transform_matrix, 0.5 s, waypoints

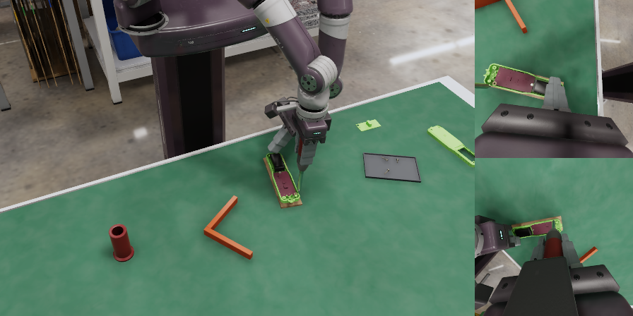R 514 38 919, -1 -1 -100, 97 -24 -1, 32. L 381 40 828, -8 -57 -82, -99 14 0, 0. Base. Camera 1166 -463 1682, -64 32 -69, 44 90 1
right matrix: 0.238 0.971 -0.012 0.514 0.971 -0.238 -0.011 0.038 -0.013 -0.009 -1.000 0.919; gripper: 0.032
left matrix: -0.118 -0.990 -0.079 0.381 -0.810 0.142 -0.569 0.040 0.575 -0.003 -0.818 0.828; gripper: 0.000
base: 0.000 0.000 0.000

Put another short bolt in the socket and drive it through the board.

right matrix: 0.238 0.971 -0.012 0.514 0.971 -0.238 -0.010 0.035 -0.013 -0.009 -1.000 0.915; gripper: 0.022
left matrix: -0.118 -0.990 -0.079 0.380 -0.810 0.142 -0.569 0.040 0.574 -0.003 -0.819 0.823
